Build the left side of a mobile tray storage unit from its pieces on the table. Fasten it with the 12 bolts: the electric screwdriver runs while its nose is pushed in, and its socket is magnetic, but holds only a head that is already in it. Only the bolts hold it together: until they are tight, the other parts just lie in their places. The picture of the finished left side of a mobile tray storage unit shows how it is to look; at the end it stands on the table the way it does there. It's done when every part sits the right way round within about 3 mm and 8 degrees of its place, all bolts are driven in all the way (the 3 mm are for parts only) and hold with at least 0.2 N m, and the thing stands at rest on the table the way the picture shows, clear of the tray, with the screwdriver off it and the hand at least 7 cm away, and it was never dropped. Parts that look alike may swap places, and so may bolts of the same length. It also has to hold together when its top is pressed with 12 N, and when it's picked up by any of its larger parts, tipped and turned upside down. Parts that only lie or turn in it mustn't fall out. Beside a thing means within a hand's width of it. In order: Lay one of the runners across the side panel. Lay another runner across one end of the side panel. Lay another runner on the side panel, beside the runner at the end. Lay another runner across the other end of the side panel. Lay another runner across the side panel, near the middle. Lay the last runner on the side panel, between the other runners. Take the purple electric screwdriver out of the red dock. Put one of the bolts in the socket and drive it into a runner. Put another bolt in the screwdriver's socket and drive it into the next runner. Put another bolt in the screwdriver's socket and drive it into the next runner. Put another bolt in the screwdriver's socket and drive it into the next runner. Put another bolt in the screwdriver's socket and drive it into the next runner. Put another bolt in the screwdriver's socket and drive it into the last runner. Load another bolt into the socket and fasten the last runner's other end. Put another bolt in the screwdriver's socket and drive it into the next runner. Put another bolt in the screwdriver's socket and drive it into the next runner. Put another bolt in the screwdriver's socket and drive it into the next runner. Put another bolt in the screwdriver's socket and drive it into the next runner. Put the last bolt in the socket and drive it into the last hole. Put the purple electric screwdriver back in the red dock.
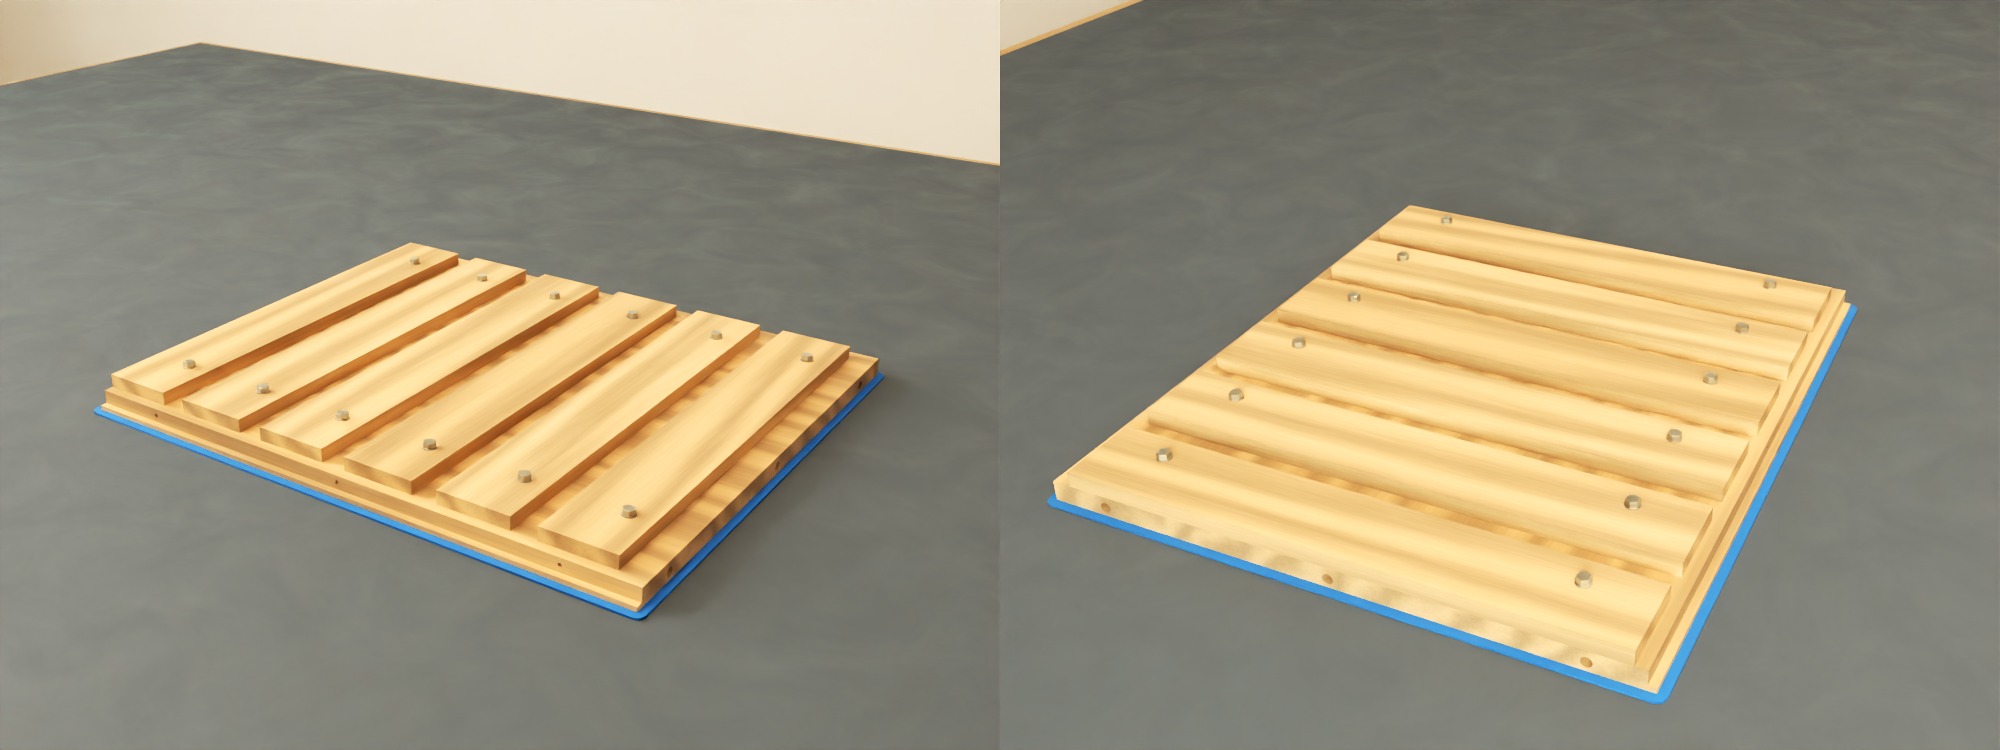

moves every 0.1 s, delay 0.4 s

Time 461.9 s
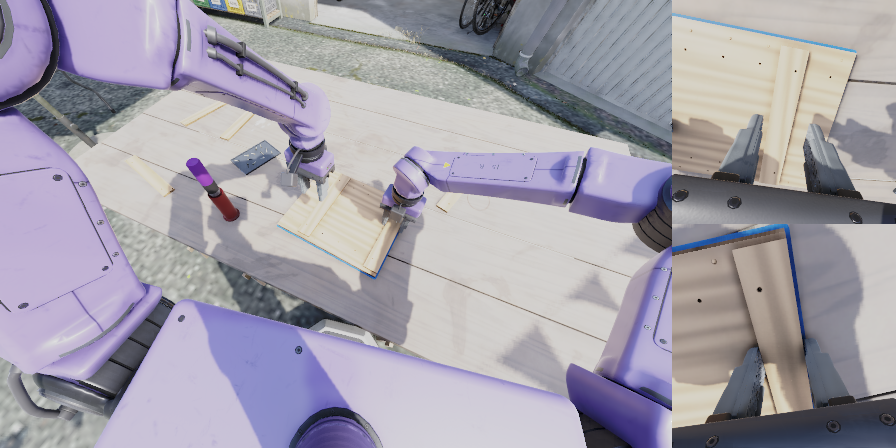C559 R539635331503600499587497450041e598545282 L484609339502600498414503550041e450502283

R500490500 L460500510
R501481500500499500500 L468500507
R505476502500494500500 L479500504
R512475507500483500500
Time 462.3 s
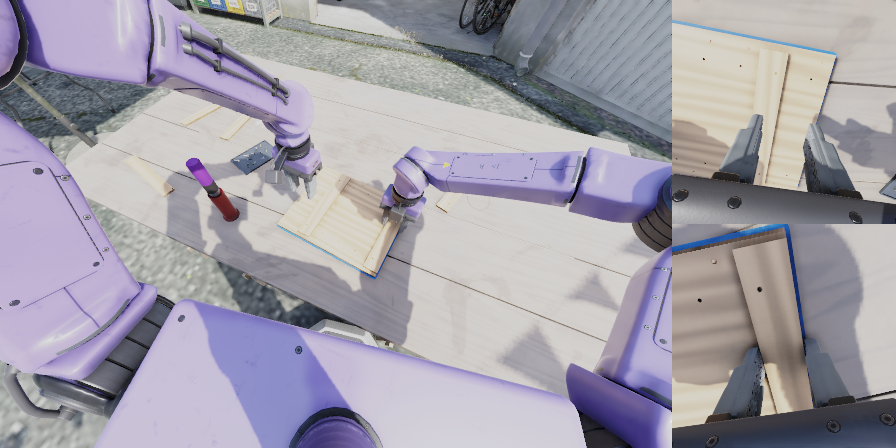C559 R539635331503600499587497450041e598545282 L474609342502600498414503550041e444502283

R519479512500471500500
R526484516500461500500
R529487517500456500500
R530488517500454500500 L500500500
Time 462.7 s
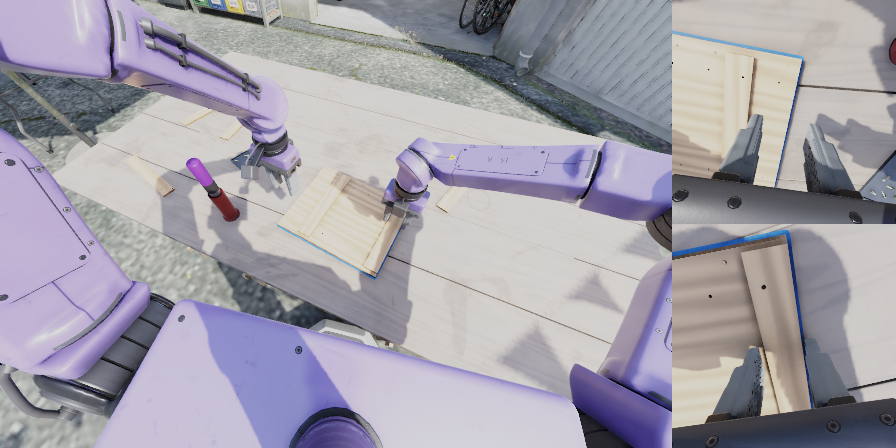C559 R540628332503600500590497456041e599542280 L465609344502600498414503550041e440502283

R530488517500453500517
R531488518500453500500
R531488518500453500500
R532488518500453500500
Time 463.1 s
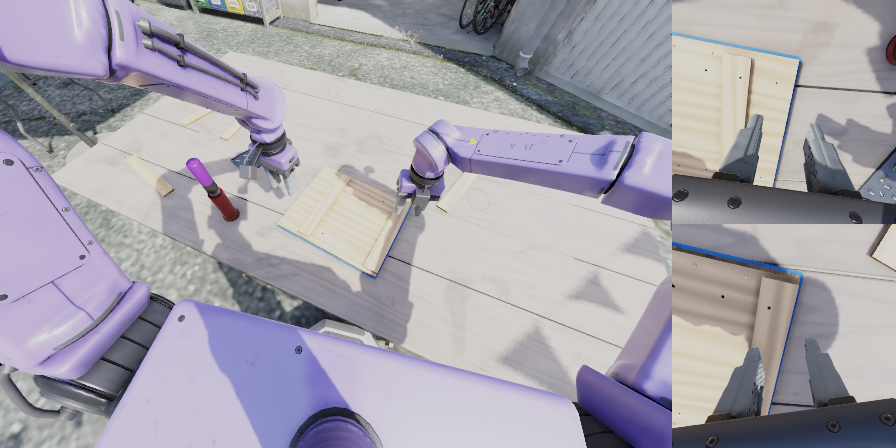C559 R549623336502600501600498501041e602540277 L465609344502600498414503550041e440502283

R531489518500453500500
R531489518500453499500
R531489518500453500500
R531489518500452500500
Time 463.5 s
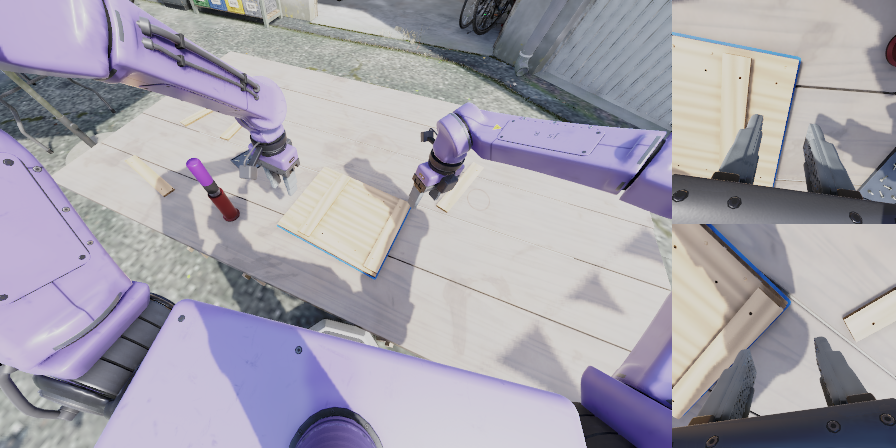C559 R559619342501600502585498553058e604540275 L465609344502600498414503550041e440502283

R531489518500452500500
R530489518500452500500
R530489519500453499500
R530489519500453499500
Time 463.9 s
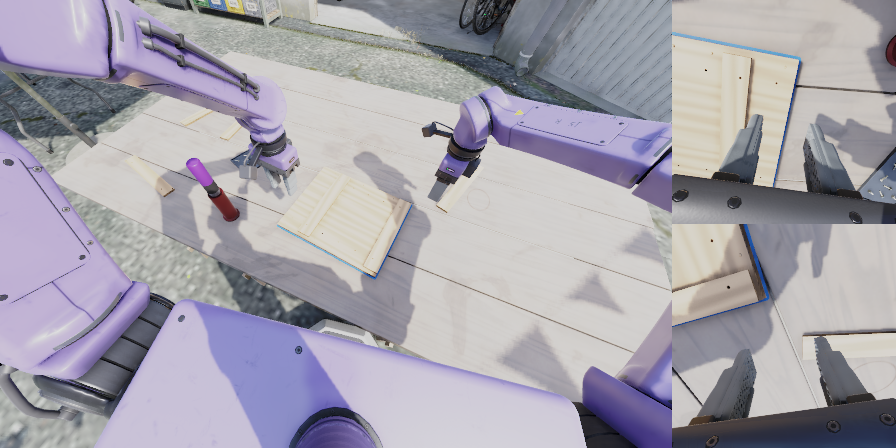C559 R570615348500600502545498589058e605540275 L465609344502600498414503550041e440502283

R530489519500453499500
R530489518500453500500
R529489517500455500500
R526490515500460500500
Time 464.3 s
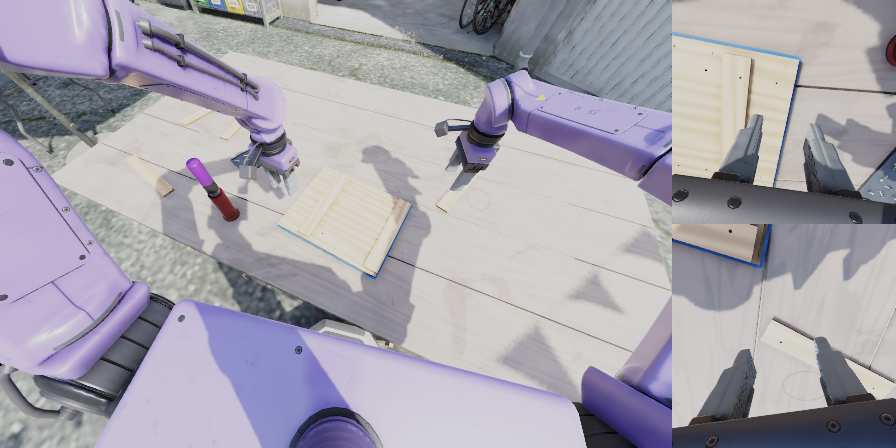C559 R580612354499600502492498600058e604541276 L465609344502600498414503550041e440502283

R521492512500467500500
R514494508500477500500
R509496505500485500500
hold
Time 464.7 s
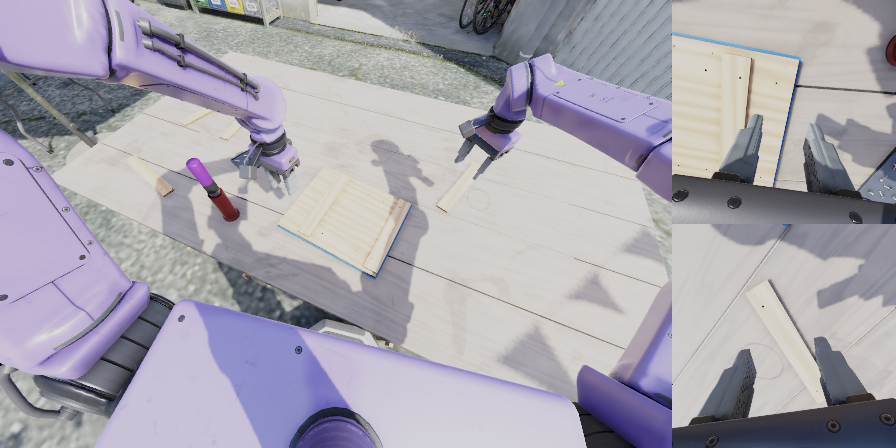C559 R591608360498600501444498583058e602542278 L465609344502600498414503550041e440502283

R502499501 L500500500
hold
hold
hold
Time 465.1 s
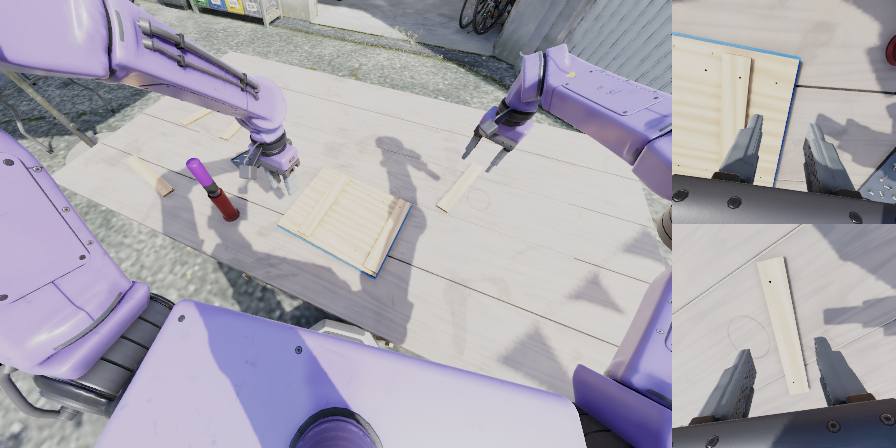C559 R595606362497600500427498568058e601543280 L465609344502600498414503550041e440502283

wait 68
R500500500
R500503500
R500509500
R500518500
R500527500
R500536500
R500543500
